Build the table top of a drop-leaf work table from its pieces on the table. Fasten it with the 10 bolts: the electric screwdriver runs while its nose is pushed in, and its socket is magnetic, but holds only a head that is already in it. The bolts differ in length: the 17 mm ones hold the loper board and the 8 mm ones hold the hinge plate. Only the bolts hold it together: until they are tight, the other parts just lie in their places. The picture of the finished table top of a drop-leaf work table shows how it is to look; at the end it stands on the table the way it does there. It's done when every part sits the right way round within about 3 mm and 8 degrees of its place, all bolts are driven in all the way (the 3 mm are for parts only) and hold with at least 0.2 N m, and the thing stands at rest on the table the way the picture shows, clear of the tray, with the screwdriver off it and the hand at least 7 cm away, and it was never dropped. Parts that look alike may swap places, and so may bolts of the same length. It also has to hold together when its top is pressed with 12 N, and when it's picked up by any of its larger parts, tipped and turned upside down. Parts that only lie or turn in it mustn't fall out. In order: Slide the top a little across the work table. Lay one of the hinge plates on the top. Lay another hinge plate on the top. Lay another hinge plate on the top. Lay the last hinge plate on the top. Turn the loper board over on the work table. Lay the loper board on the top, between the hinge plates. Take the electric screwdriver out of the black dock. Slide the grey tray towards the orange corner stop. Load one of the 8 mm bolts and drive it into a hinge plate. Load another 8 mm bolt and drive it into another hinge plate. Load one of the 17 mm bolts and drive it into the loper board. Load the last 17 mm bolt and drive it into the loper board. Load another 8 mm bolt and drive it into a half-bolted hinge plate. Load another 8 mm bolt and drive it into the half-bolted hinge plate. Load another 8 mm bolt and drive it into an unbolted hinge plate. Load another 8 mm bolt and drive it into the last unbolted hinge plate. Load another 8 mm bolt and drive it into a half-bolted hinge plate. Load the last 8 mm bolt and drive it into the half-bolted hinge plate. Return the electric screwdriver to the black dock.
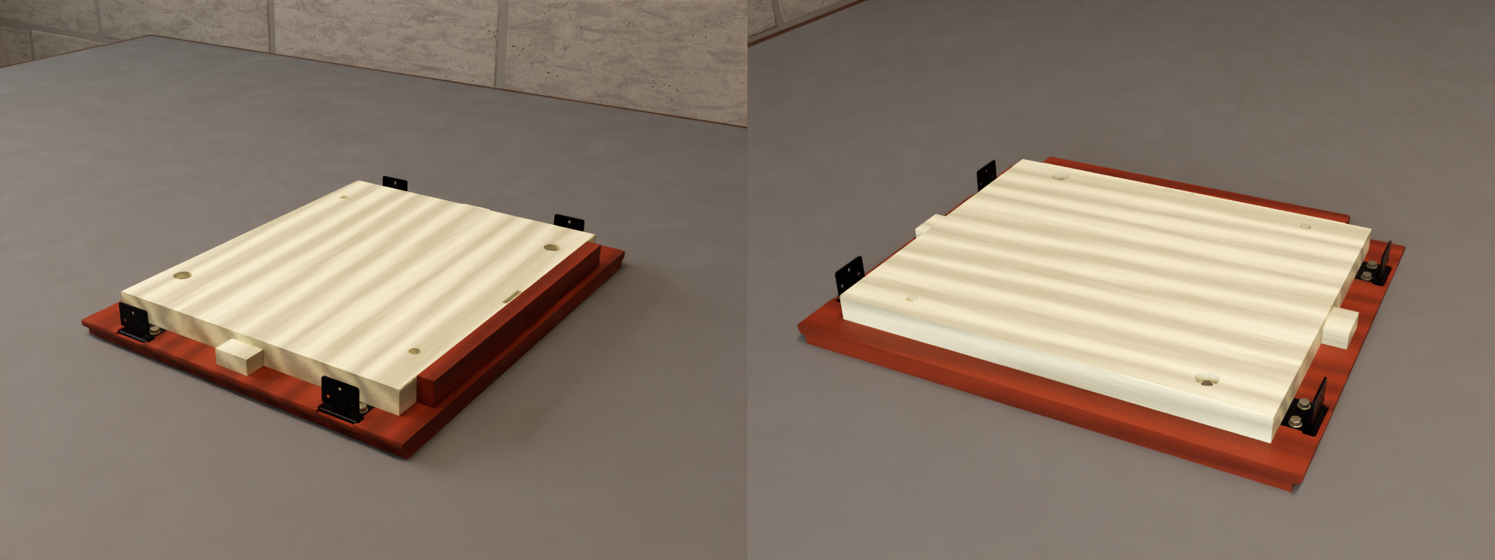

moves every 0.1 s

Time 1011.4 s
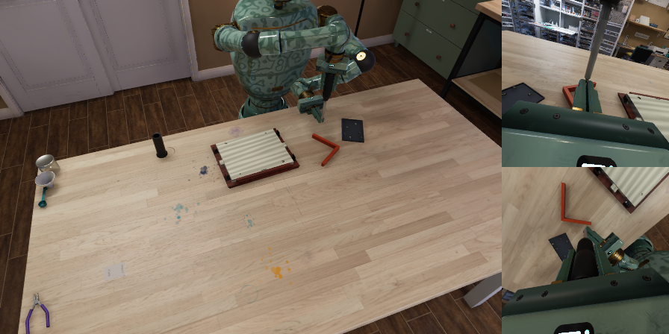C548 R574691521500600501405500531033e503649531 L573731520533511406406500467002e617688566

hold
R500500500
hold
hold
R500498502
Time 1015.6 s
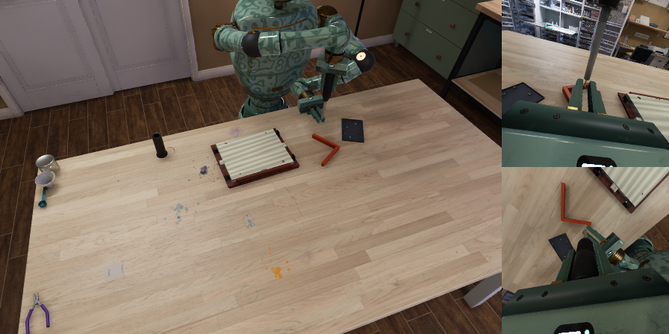C548 R574692521500600501405500531033e503649531 L572731520533511406406500467011e617688566

hold
hold
hold
hold
L500499501
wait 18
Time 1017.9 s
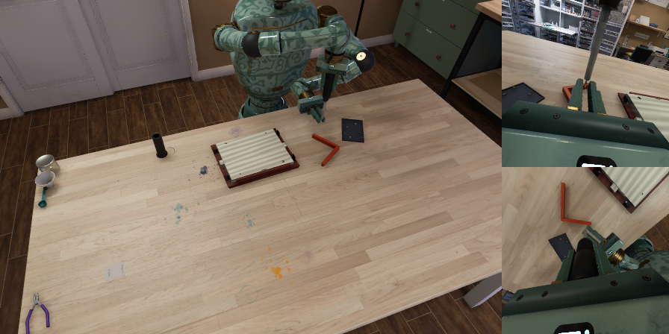C548 R574692521500600501405500531033e503649531 L573731520533511406406500467011e617688566

hold
hold
hold
hold
hold
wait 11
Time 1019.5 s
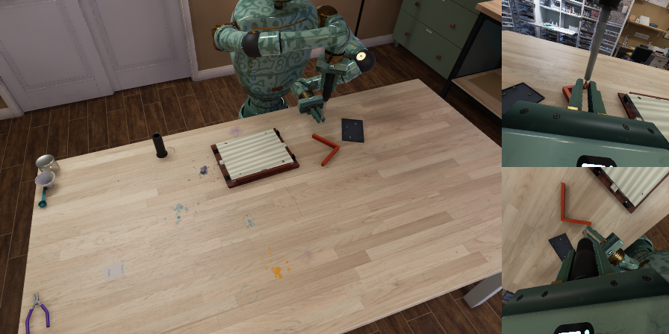C548 R574692521500600501405500531033e503649531 L573731520533511406406500467011e617688566

hold
hold
hold
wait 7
R500497501 L498499503
R500494501 L497498507
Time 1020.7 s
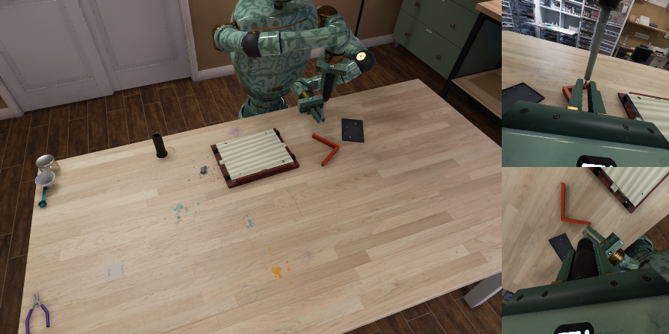C548 R574692521500600501405500531033e503649531 L572731520533511406406500467011e617689566

R499489501 L496498512
R499485501 L496498514
R494485500499499500500 L500499510502498498500
R486487499499498500500 L506500502505496496500
R473490497500496500500 L514501496511493494500
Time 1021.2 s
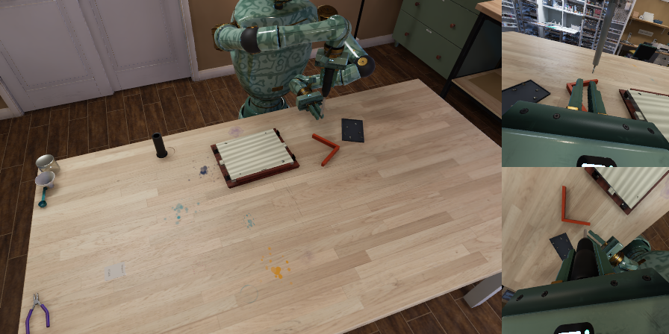C548 R571686520500600500404500530033e500645531 L572731525536514408407504464011e620696569

R461495495501494500500e462501485 L522502493518490492500
R454499494500494500500 L528504494523487490500
R451503494500495500500 L529504497525486491500e505483499
R451505495 L530505501527486493500e502469495
R450507495 L530505504529487496500e501459495
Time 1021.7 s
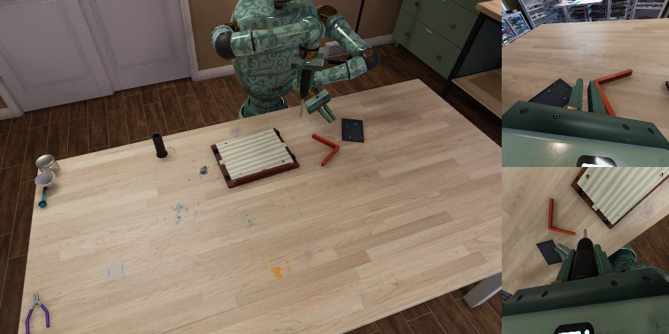C548 R548686517501600500402501521033e477647524 L587734522558541430419535453011e623686568

R450508495 L530507507529488500500e506464500
R451508494 L529507509529489503500
R451508494 L528507512529491508500
R450507495 L528508514528492512500
R449507496 L527509517525494516500
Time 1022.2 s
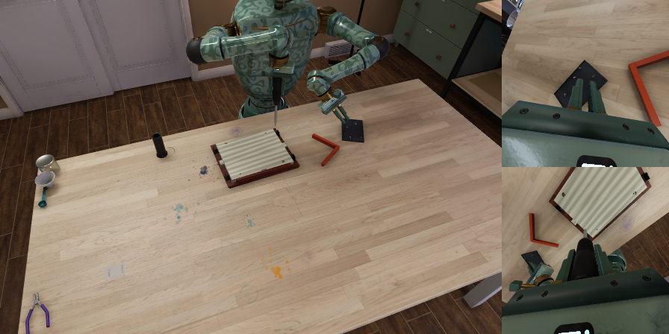C548 R522691514501600500402501521033e451651525 L602738528562574472423551463011e632677573

R450507495 L525509519522496519500
R452508494 L523509522518497523500
R451508494 L522510524514498526500e535522543
R451508495 L519510526509500527500
R450508495 L517509528505501527500
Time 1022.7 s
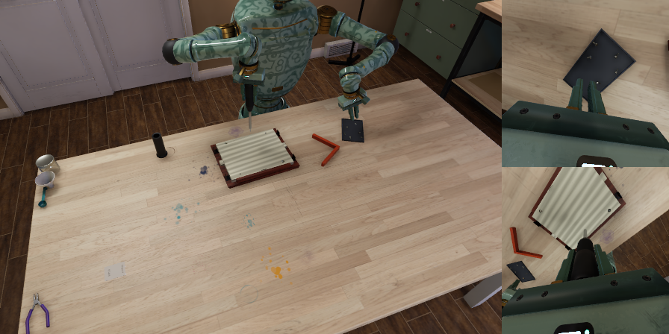C548 R495696511501600500402501521033e428657534 L614743539525597501407524472011e650686594

R451508495 L512507524501501522500
R452509495 L508505517499501514500
R459512496 L504502510499501507500
R470515497 L501500504500500503500
R483515498
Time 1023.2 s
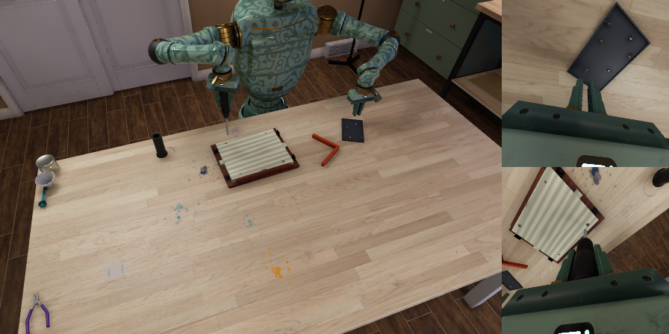C548 R473703508501600500402501521033e412663546 L618745547501600501404501474011e657689609

R494512499
R499506500
hold
hold
hold
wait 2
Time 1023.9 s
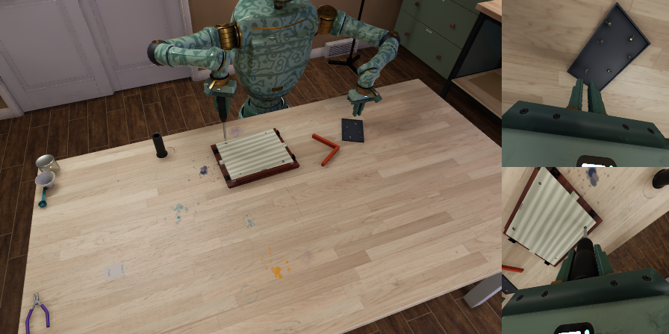C548 R472706508500600500402500521033e411665546 L618746547501600501404501473011e657689609

hold
hold
hold
hold
hold
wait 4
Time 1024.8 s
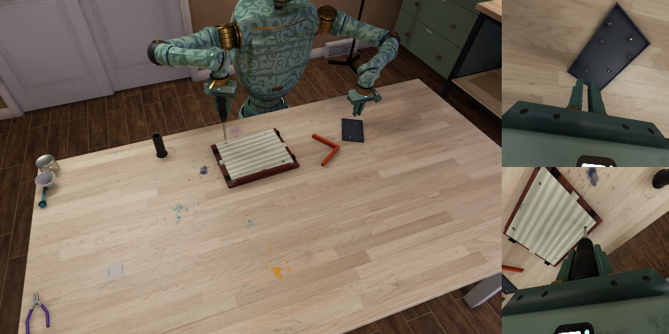C548 R472706508500600500402500521033e411665546 L618746547501600501404501474011e657689609

hold
hold
hold
hold
hold
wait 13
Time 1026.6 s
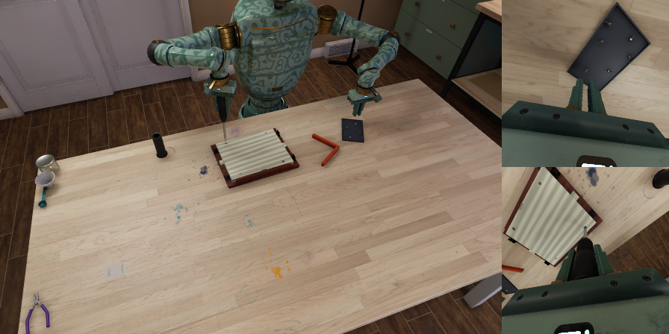C548 R472706508500600500402500521033e411665546 L618746547501600501404501473011e657689609

hold
hold
hold
hold
hold
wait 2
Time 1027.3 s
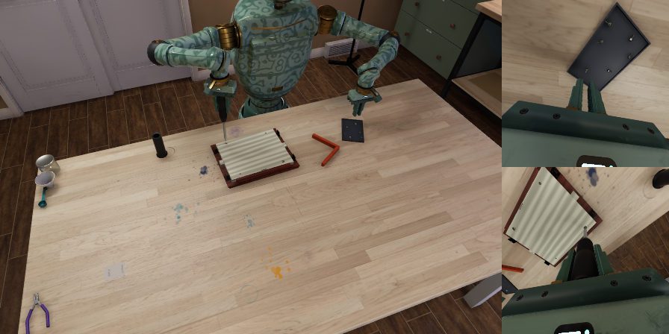C548 R472706508500600500402500521033e411665546 L618746547501600501404501473011e657689609

hold
hold
hold
hold
hold
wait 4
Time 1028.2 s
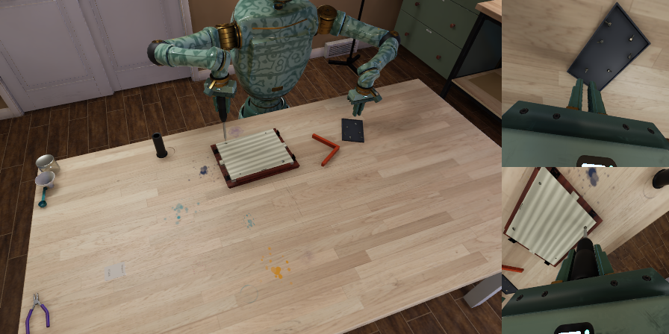C548 R472706508500600500402500521033e411665546 L618746547501600501404501473011e657689609

hold
hold
hold
hold
hold
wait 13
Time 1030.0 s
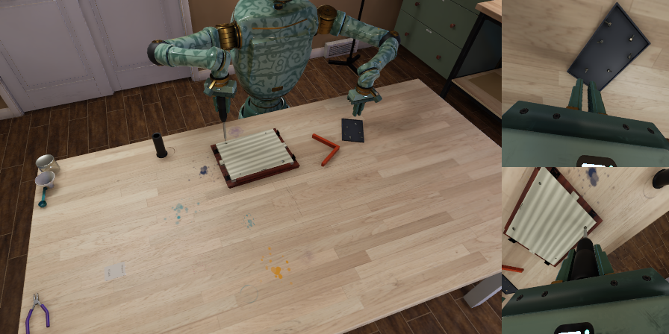C548 R472706508500600500402500521033e411665546 L618746547501600501404501473011e657689609

hold
hold
hold
hold
hold
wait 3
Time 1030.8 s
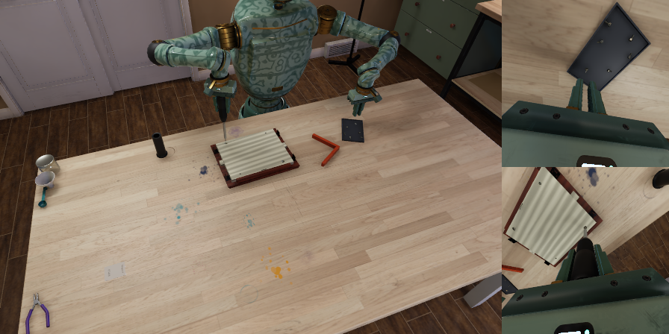C548 R472706508500600500402500521033e411665546 L618746547501600501404501473011e657689609

hold
hold
hold
hold
hold
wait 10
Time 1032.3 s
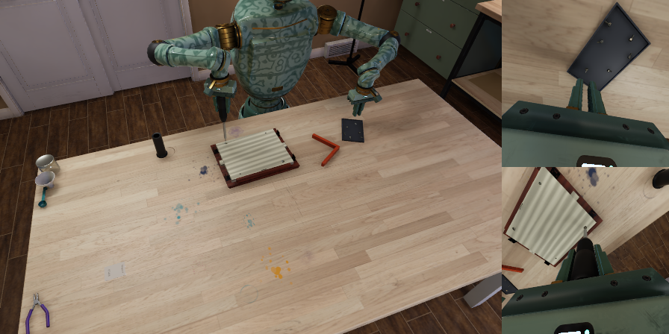C548 R472706508500600500402500521033e411665546 L618746547501600501404501473011e657689609

hold
hold
hold
hold
hold
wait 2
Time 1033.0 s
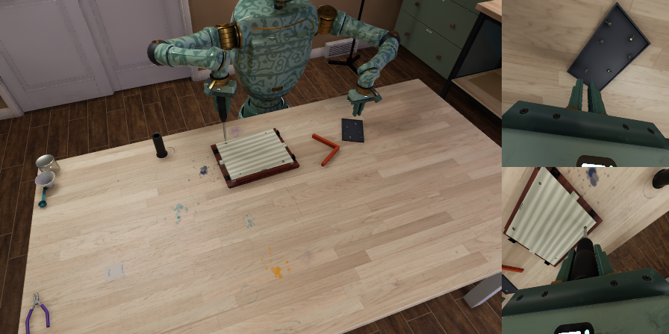C548 R472706508500600500402500521033e411665546 L618746547501600501404501473011e657689609

hold
hold
hold
hold
hold
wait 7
